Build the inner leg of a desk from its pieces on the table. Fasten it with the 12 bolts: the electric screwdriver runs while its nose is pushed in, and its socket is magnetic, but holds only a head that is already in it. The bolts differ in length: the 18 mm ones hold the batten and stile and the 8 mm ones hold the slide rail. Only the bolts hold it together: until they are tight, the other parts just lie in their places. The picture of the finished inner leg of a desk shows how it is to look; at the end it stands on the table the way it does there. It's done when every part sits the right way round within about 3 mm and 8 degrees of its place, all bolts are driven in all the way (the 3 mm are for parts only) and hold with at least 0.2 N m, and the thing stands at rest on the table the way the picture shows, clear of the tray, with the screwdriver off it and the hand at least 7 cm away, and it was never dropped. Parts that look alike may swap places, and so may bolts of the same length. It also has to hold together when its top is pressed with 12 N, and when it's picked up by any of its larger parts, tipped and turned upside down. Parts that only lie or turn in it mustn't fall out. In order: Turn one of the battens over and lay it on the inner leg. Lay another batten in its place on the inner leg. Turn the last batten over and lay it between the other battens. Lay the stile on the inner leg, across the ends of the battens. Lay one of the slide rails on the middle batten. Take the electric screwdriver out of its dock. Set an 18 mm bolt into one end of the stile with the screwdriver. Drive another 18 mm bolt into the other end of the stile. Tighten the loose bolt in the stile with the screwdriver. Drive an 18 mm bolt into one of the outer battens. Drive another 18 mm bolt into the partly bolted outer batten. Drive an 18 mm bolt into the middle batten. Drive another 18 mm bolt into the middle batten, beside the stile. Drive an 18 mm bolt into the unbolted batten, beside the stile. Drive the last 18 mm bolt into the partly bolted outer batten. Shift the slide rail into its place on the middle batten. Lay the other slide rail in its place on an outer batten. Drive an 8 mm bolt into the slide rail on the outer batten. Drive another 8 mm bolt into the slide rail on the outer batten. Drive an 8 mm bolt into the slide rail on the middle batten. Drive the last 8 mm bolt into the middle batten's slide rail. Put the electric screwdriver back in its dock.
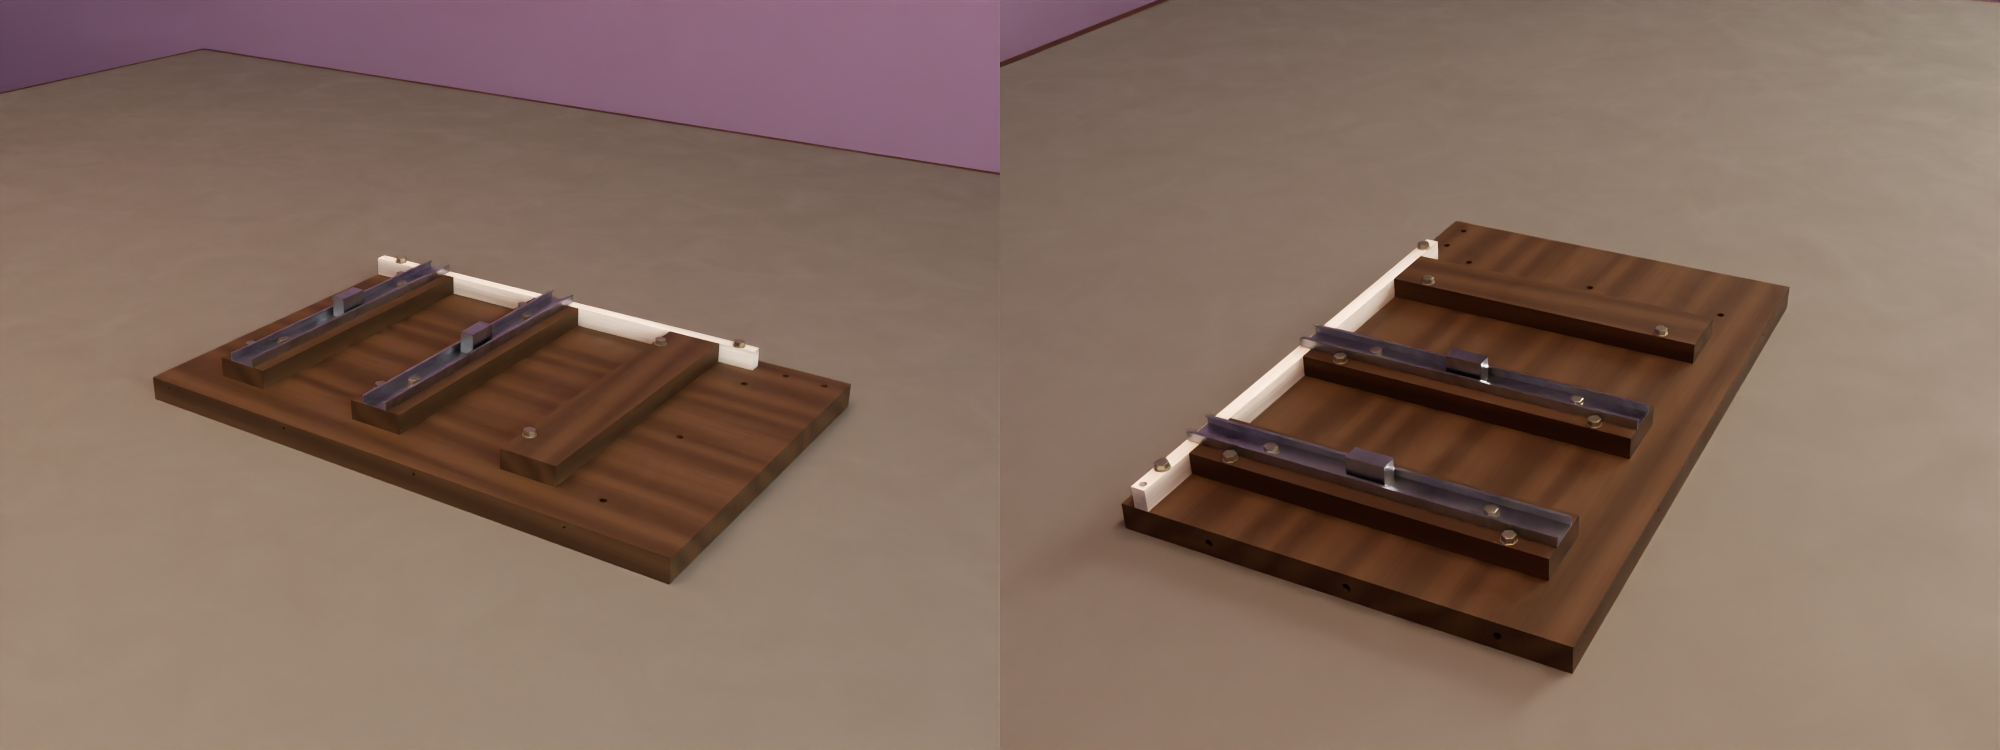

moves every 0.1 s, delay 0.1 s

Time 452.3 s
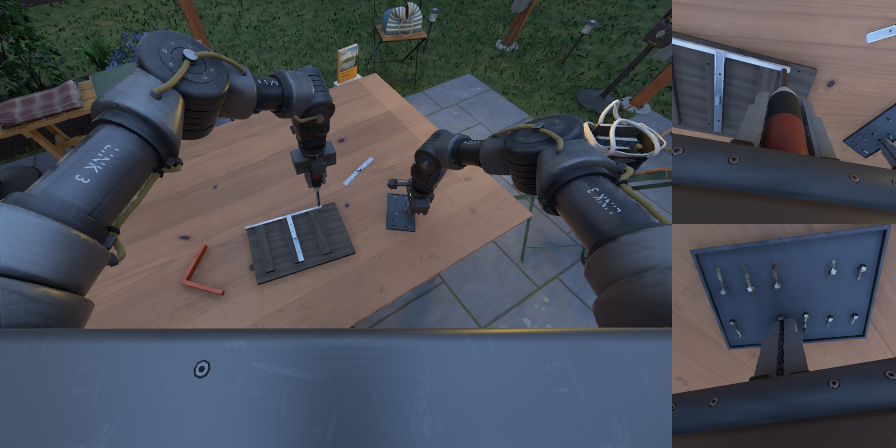C560 R564691363500600499499501600002e586581323 L486655368500600499594500535032e450556327 E500560

R500501499500500500497
hold
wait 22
L500500500
L500501499
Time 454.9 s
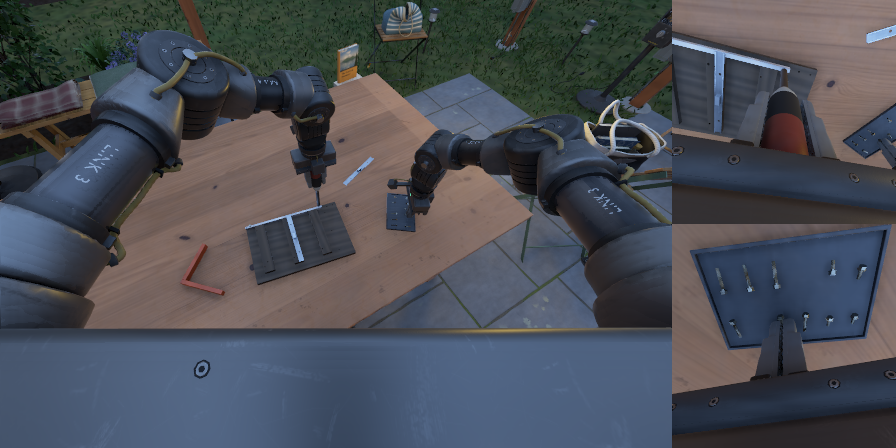C560 R564691363500600499499501600002e586581323 L486655368500600499594500535032e450556327 E500560

L501502499
L501503499
L500504499
L500505499
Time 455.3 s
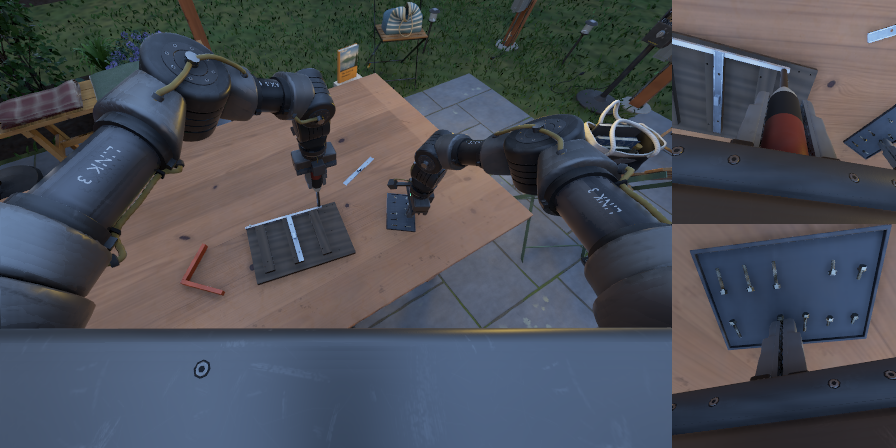C560 R564691363500600499499501600002e586581323 L487656368500600499594500535032e450557327 E500560

L500506500
hold
hold
hold
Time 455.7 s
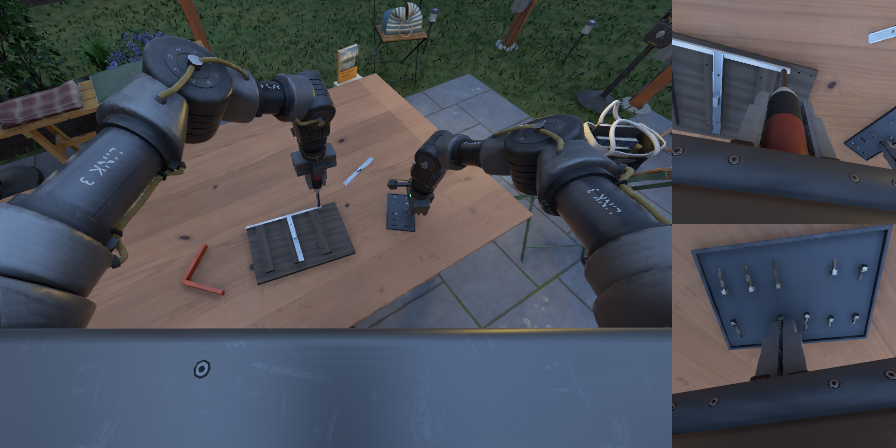C560 R564691363500600499499501600002e586581323 L486657368500600500594500535032e451558327 E500560

hold
hold
hold
hold
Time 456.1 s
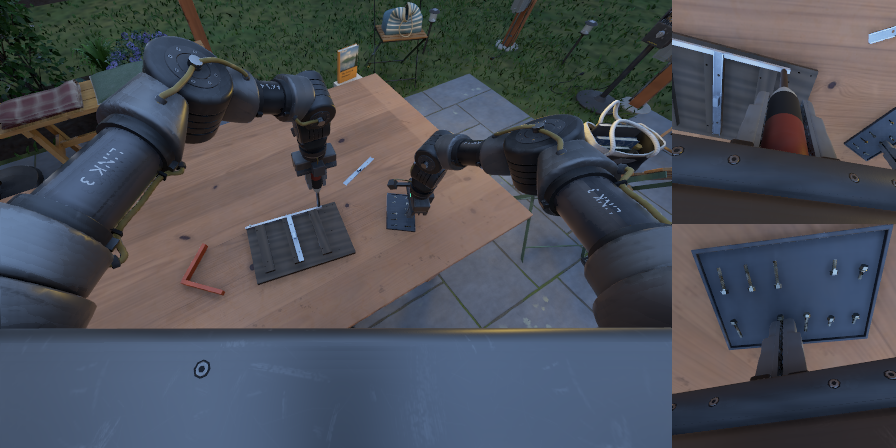C560 R564691363500600499499501600002e586581323 L486657368500600500594500535032e451558327 E500560

hold
hold
L500503499
hold
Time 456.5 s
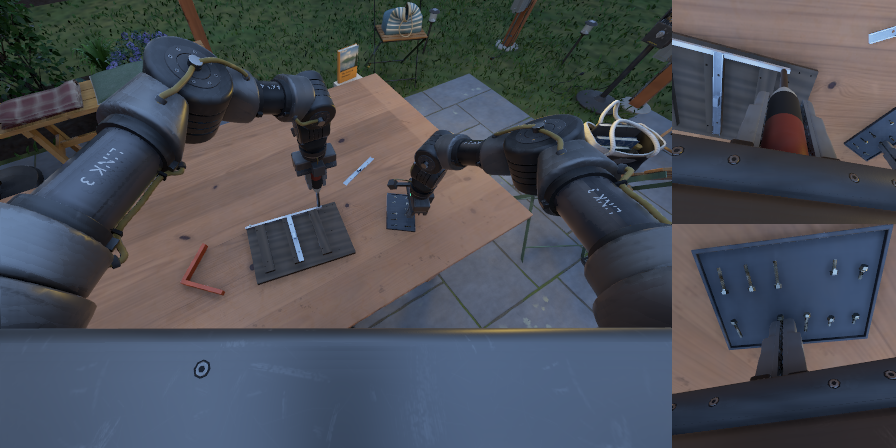C560 R564691363500600499499501600002e586581323 L486657368500600500594500535032e451558327 E500560

hold
hold
hold
hold
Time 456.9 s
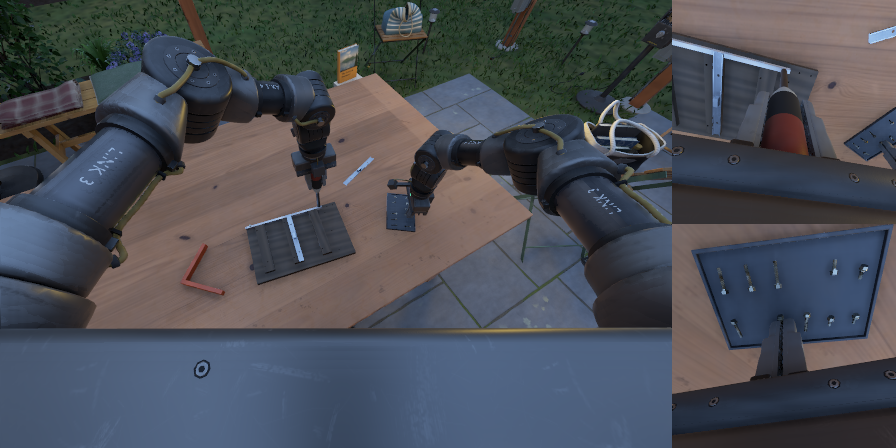C560 R564691363500600499499501600002e586581323 L486657368500600500594500535032e450558327 E500560

hold
hold
hold
hold
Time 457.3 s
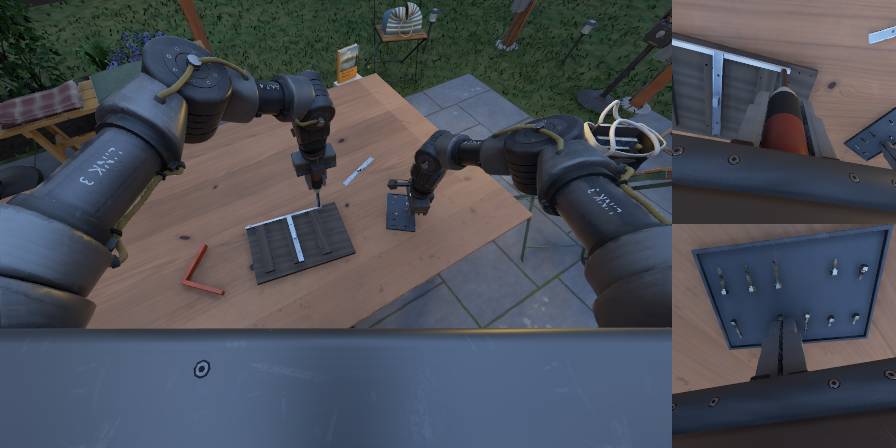C560 R564691363500600499499501600002e586581323 L486657368500600500594500535032e450558327 E500560

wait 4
R500498500 L500503500
R499492500 L500504501
R496483497501501504500
R491474490502502511500
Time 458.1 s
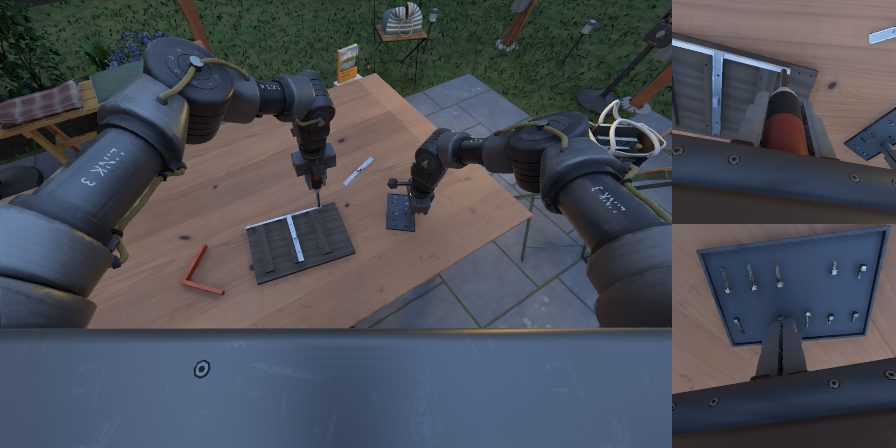C560 R563689362500600499499501600002e587580323 L486658368500600499594500535032e451558327 E500560

R486473480503502519500
R480477474503502525500 L501503500
R477482470503503529500
R476483469503503530500e554510465 L500504501
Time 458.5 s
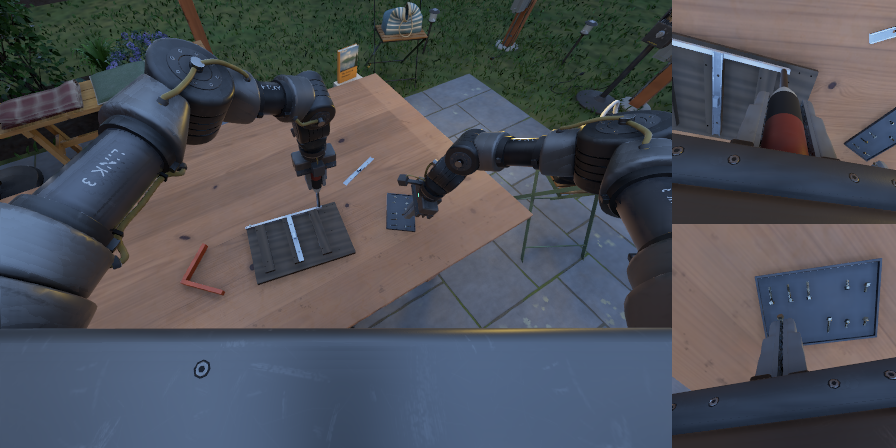C560 R556679354472596504503496600002e607574317 L486658368500600499594500535032e451558327 E500560

R476483470503503530500
R477483471503503530500
R478482471503503530500 L500504500
R480482470503503530500
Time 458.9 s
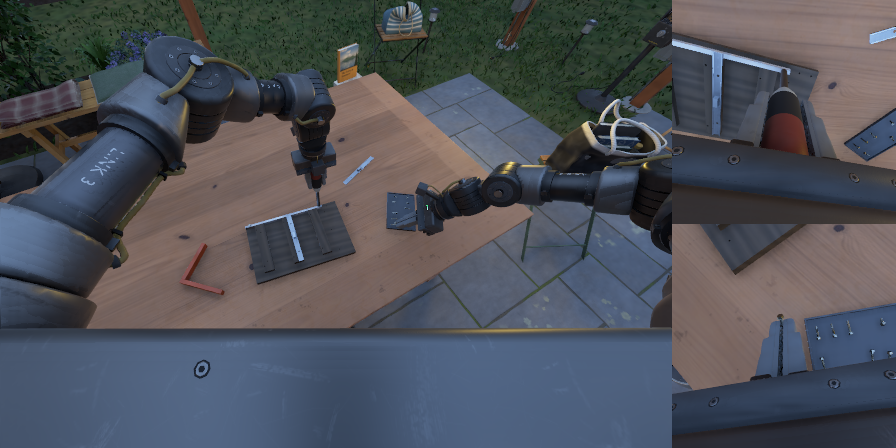C560 R546671340435575510509495599002e628579302 L486657368500600499594500535032e451558327 E500560

R480482469502502530500
R480482469502502530500 L500504500
R481482470502501530500
R482482470502501529500
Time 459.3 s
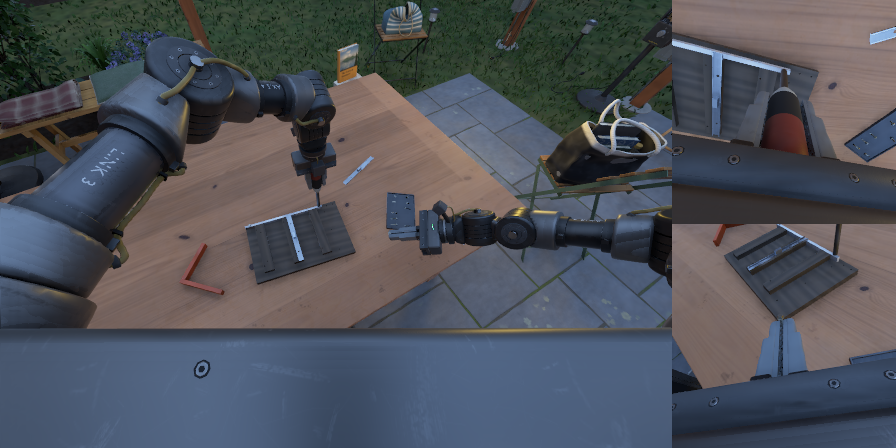C560 R538663327410540514514497599002e636589287 L486657368500600499594500535032e451558327 E500560

R486485476502501524500 L500504500
R491489483501501518500
R495494492501500510500
R497498497500500504500 L500504501
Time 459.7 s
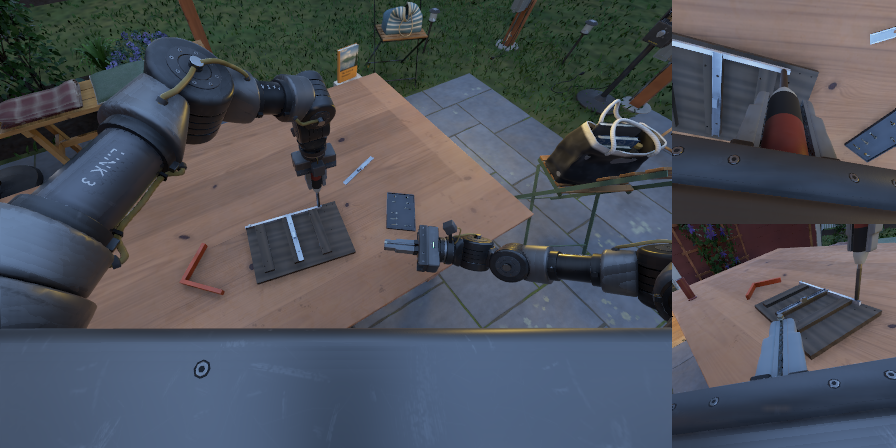C560 R533657318402511516516500599002e636600278 L486657368500600499594500535032e451558328 E500560

hold
L500505500
hold
hold
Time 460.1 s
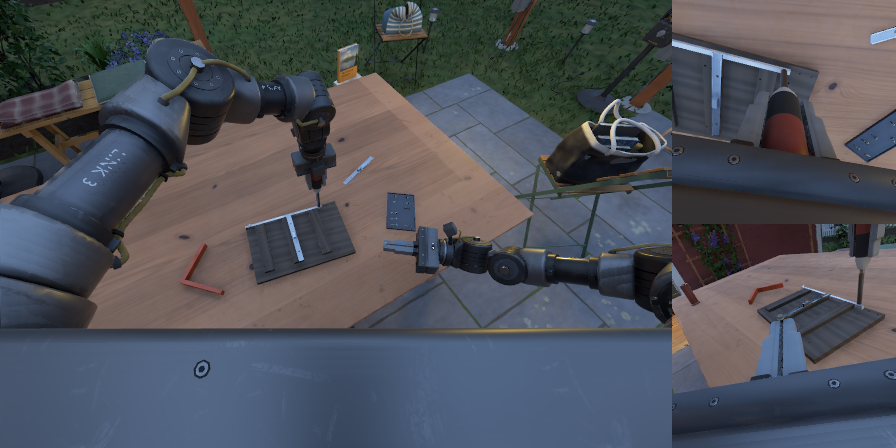C560 R532656318402509516516500599002e636601277 L486658368500600499594500535032e451558327 E500560

hold
hold
hold
R500500500
